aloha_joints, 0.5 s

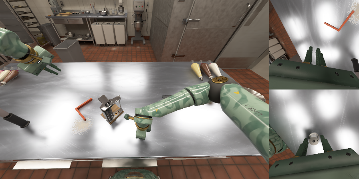R joints 88 15 -117 111 -134 79 1, 340 -37 24, 0 0 -100, 98 -19 0, 42. L joints 121 72 -105 103 -122 82 -110, 556 412 308, 49 1 -87, -76 49 -43, 13. Torso joints 305. Base. Head 0 46. Camera 159 0 582, 69 0 -72, 0 -100 0
[2.107, 1.255, -1.836, 1.794, -2.121, 1.425, -1.919, 0.12, 1.534, 0.263, -2.041, 1.943, -2.343, 1.386, 0.024, 0.39, 0.305, 0.000, 0.000, 0.000, 0.000, 0.807]

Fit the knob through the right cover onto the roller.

[2.107, 1.255, -1.836, 1.793, -2.121, 1.425, -1.919, 0.12, 1.529, 0.262, -2.043, 1.940, -2.347, 1.383, 0.026, 0.00, 0.305, 0.000, 0.000, 0.000, -0.002, 0.808]
